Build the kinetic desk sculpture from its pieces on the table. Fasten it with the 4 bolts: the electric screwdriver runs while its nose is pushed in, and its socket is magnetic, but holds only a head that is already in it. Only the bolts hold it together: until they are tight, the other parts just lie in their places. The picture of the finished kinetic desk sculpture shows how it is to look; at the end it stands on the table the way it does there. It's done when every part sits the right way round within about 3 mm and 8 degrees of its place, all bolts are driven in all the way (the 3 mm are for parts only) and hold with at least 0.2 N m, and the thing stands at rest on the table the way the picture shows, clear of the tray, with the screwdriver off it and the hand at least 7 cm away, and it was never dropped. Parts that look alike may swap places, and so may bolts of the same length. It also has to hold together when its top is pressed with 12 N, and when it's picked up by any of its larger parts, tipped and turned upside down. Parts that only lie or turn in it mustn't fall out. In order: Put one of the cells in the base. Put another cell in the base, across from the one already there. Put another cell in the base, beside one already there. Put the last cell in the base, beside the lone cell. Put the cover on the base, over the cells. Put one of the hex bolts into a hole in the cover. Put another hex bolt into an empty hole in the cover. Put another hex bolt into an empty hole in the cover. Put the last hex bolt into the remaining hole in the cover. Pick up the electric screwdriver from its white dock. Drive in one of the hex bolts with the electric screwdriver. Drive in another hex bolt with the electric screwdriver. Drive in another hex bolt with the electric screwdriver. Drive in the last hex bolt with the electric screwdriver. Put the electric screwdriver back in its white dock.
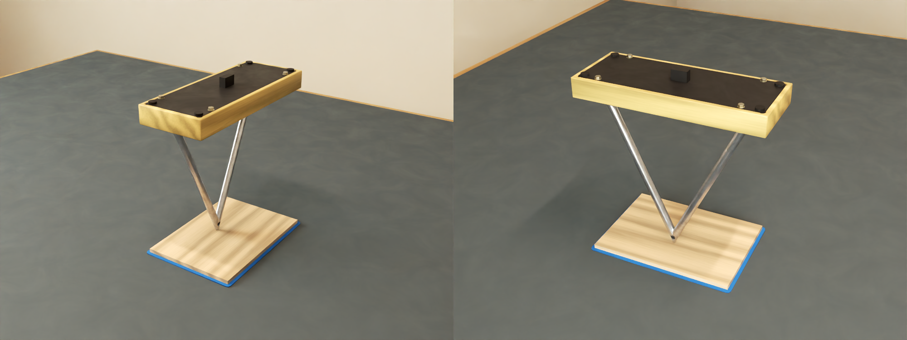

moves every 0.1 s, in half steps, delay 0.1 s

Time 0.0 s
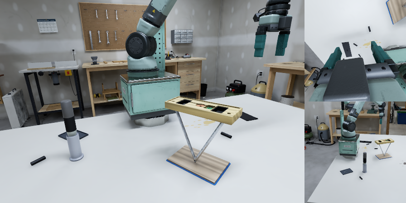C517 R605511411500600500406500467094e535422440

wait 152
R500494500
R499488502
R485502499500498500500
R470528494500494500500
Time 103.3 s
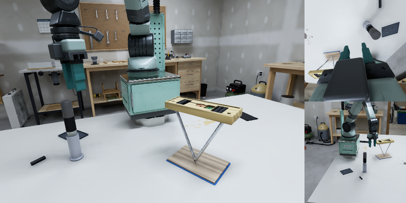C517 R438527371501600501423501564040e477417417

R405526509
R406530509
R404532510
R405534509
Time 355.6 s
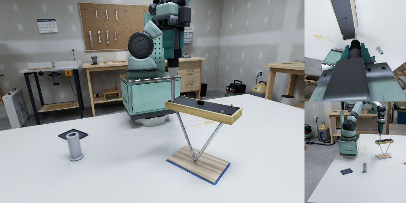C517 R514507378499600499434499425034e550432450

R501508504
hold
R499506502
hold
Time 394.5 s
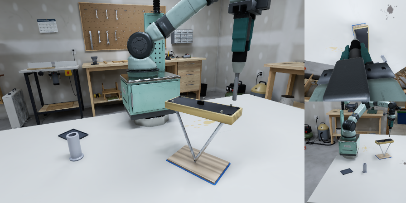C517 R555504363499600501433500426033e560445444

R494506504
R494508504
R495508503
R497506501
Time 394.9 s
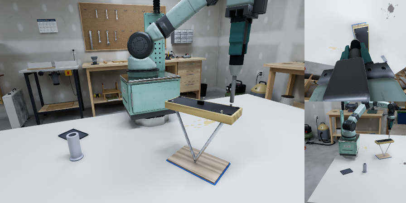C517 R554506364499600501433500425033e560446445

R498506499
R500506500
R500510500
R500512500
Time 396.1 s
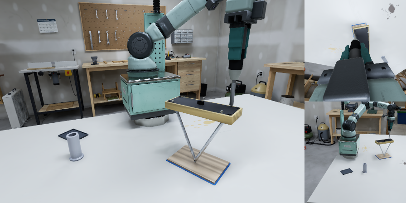C517 R554509364500600500433500425033e561446445

hold
hold
hold
R499510502
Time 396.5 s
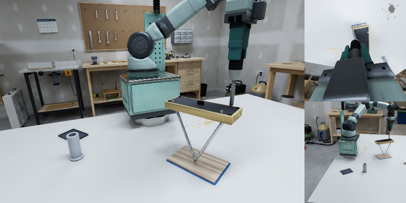C517 R554509364500600500433500425033e561446445

hold
hold
hold
hold
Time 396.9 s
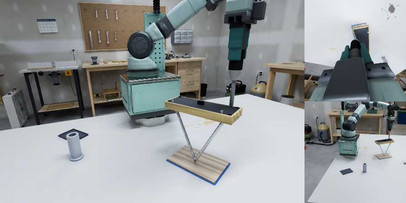C517 R554509364500600500433500425033e561446445

R501510503
hold
hold
hold
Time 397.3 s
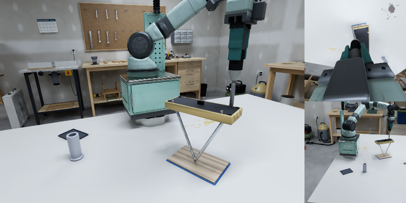C517 R554509364499600500433500425033e561446445

hold
R499510502
hold
hold
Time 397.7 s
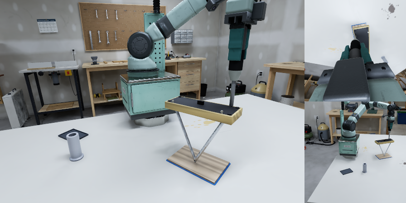C517 R554509364499600500433500425033e561446445

R499510502
hold
hold
R499510502
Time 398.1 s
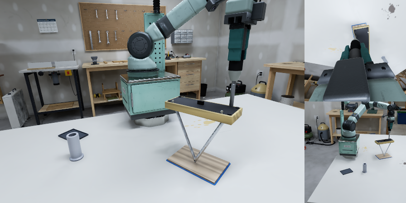C517 R554509364500600500433500425033e561446445

hold
hold
hold
R500510500
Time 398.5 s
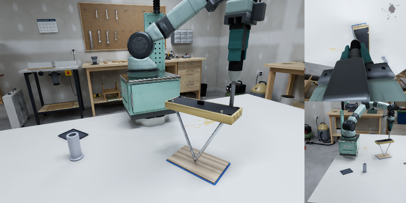C517 R554509364500600500433500425033e561447445

hold
R499510502
hold
hold
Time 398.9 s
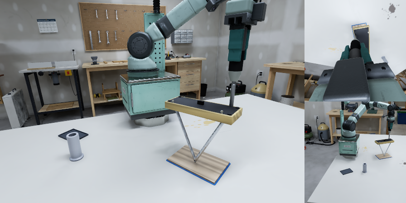C517 R554509364500600501434500425033e561446445

hold
hold
hold
hold
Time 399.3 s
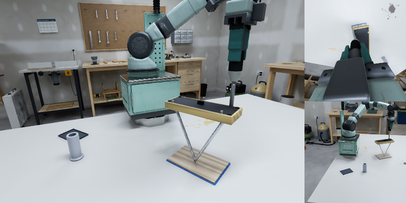C517 R554509364500600501433500425033e561447445

hold
hold
hold
hold
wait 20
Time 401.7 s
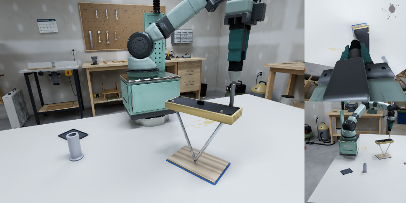C517 R554509364500600500433500425033e561447445

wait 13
R499506502
R499500502
R497488497
R490470486
R476456471
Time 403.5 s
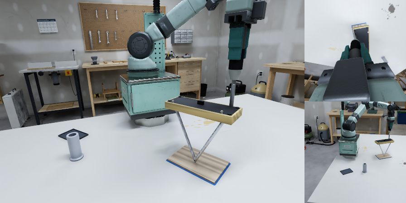C517 R553506363499600501433500426033e560445443

R465462453
R461482445
R468500456
R478508470
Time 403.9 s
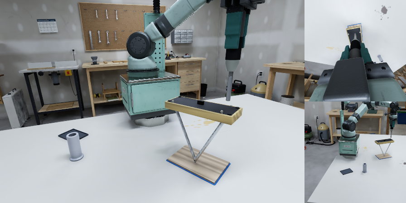C517 R546502354499600501433500425033e556445433

R490510486
R497506497
hold
R500498500
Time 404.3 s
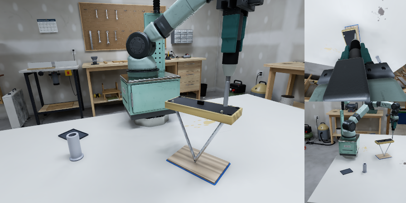C517 R544504351499600501433500425033e556445431

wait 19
R500500500
R497502501
R497506503
R497508503
R495510503
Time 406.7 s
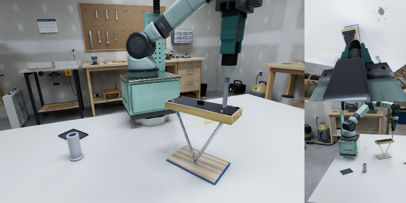C517 R543505351499600501433500426033e556446432

R497508501
R499506502
R499504502
R498504499
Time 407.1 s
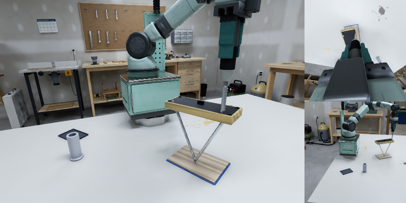C517 R543507352499600501433500425033e557446432

R498508499
R498510499
R500510500
R500512500
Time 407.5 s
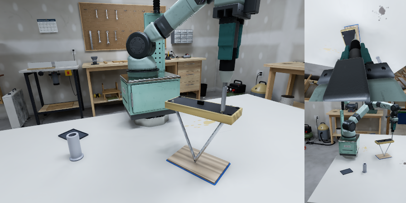C517 R543508351499600501433500425033e557446431

R500510500
R499510502
R499510502
hold
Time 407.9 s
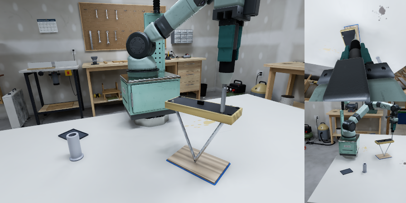C517 R543508352499600501433500425033e557446432

R502510501
hold
R499510502
hold
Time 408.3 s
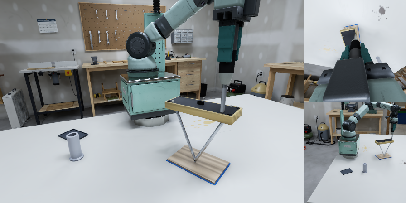C517 R543509352499600501433500425033e557447432

R499510502500500500500
R500510500
hold
hold
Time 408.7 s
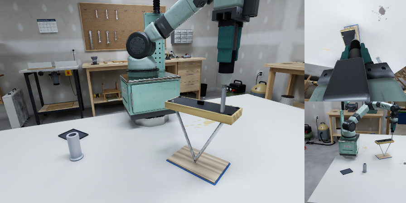C517 R543509352499600501434500425033e557446432

hold
hold
hold
R502508501
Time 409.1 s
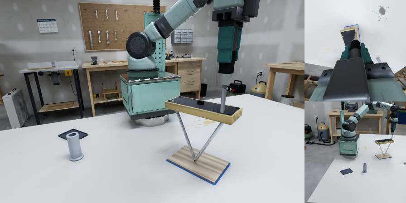C517 R543509352500600501434500425033e557447432

hold
hold
R500508500
R500510500
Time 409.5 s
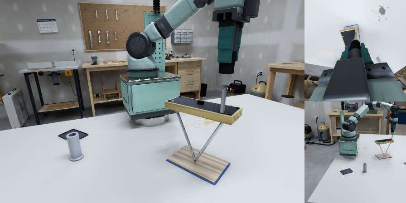C517 R543509352499600501434500425033e557447432

hold
hold
hold
hold
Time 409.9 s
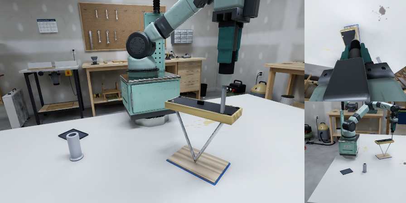C517 R543509352499600501434500425033e557447432

hold
hold
R501508503
hold
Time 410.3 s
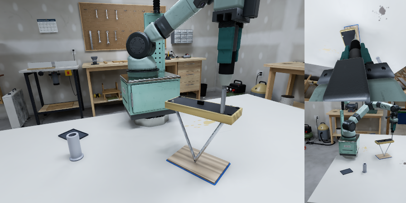C517 R543509352499600501433500425033e557447432

R500510500
hold
hold
hold
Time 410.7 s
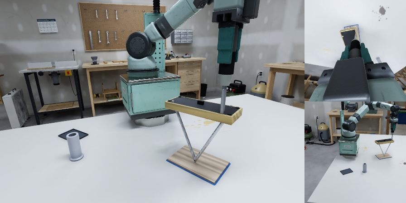C517 R543509352499600501433500425033e557447432

hold
hold
hold
hold
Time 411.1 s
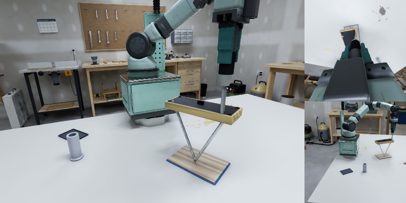C517 R543509352499600501434500425033e557447432

hold
hold
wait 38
R499506502
R499500502
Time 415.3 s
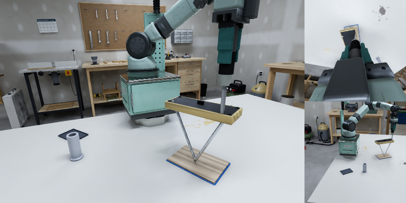C517 R543509352499600500433500425033e557447432

R496486505
R487466513
R472452529
R455458542
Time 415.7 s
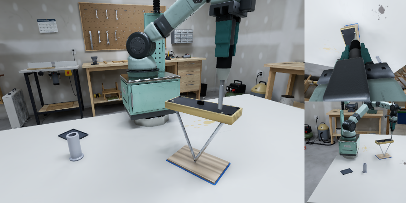C517 R538502356499600500433500425033e555443435

R441474552
R434488560
R433496562
R436502561
